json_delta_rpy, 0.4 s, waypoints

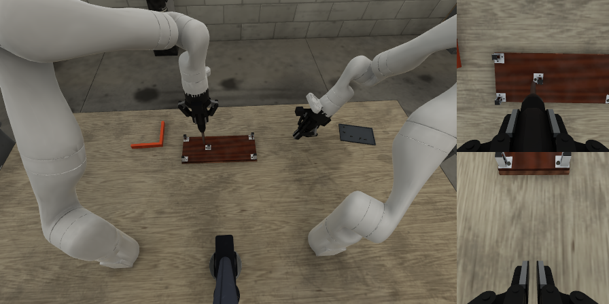R 461 -321 81, -8 45 -89, 100 3 -7, 8. L 454 65 209, 4 0 -100, 0 -100 0, 28. Camera -90 -4 813, 55 -3 -84, -5 -100 0

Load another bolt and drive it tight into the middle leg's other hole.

{"right": {"position": {"x": 14.4, "y": -146.0, "z": 0.9}, "rotation": {"roll": -14.6, "pitch": -1.3, "yaw": -4.8}, "grip": 0.11}, "left": {"position": {"x": 0.0, "y": 0.0, "z": 0.9}, "grip": 0.01}}
